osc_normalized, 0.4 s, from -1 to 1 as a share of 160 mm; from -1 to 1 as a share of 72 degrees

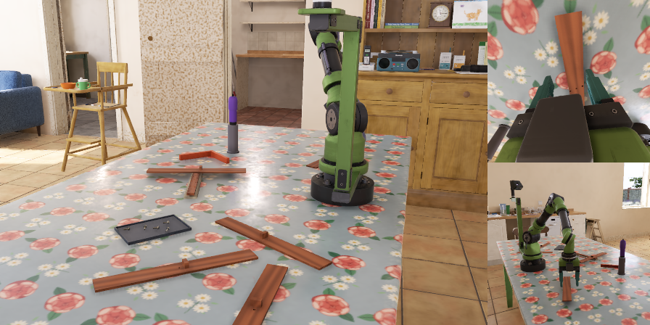R 67 -445 61, 0 0 -100, -93 36 0, 64. Camera -163 1224 426, 33 -90 -27, -94 -35 0

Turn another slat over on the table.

[-0.222, -0.383, 0.038, 0.006, 0.000, -0.024, -0.39]
